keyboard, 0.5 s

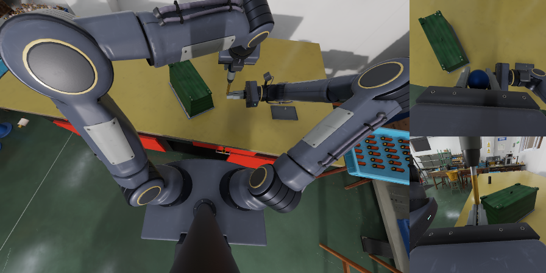R 111 500 415, -99 15 5, 5 0 100, 2. L 100 355 424, 3 87 49, 100 -1 -5, 35. Base. Camera 1469, 0 92 39, 100 0 0

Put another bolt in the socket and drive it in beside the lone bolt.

R> f1 z15 L> x35
